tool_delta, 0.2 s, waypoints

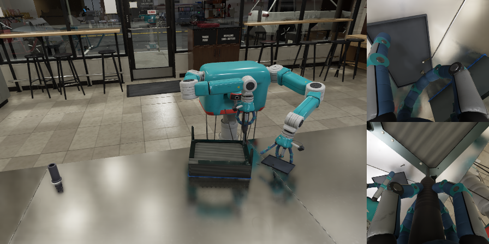R 310 575 1122, 1 100 1, 18 -1 98, 25, tips 0 -19 122, 18 0 122, 0 20 122, -19 0 122. L 469 735 1027, -27 96 -8, -12 -11 -99, 0, tips 0 5 110, 75 0 122, 0 -6 111, -83 0 119. Base. Camera 793, -1 45 89, 100 3 0

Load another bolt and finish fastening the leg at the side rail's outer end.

R501500508498500500486t499526483i467504476m498464474r534504477 L495495494499492532500t500496497i500500500m500506496r498500499 B500500500
